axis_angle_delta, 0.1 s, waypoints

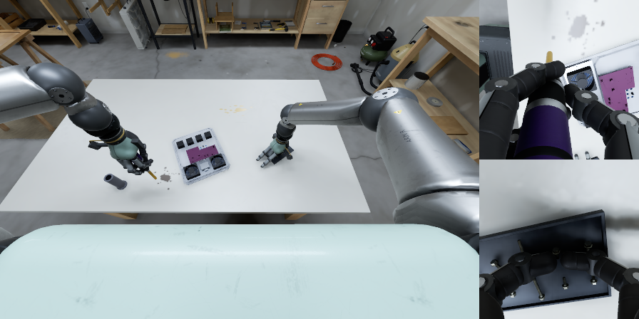R 572 -199 3, 0 -2 -100, -46 89 -2, 2, tips 0 -11 129, 23 103 129, 0 9 130, -23 102 129. L 400 348 246, 0 -1 -100, 100 0 0, 25, tips 0 11 144, 23 -4 147, 0 -31 146, -23 7 141. Base. Head 0 60. Camera 122 2 753, 50 0 -87, 0 -100 0

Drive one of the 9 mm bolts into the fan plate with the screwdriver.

right position: 0.0 0.0 -0.1; rotation: 0.41 0.15 -0.90 0.5; gripper: 0.0; thumb: 0.0 0.2 0.0; index: 0.0 0.0 0.0; middle: 0.0 -0.3 0.0; ring: 0.0 0.0 0.0
left position: 0.0 0.0 0.1; rotation: 0.99 -0.05 0.12 0.5; gripper: 1.1; thumb: 0.0 -2.0 -1.0; index: 0.0 -0.1 0.1; middle: 0.0 2.7 -0.9; ring: 0.0 0.1 0.0
base: 0.0 -0.1 0.0
head: 0.0 -0.2
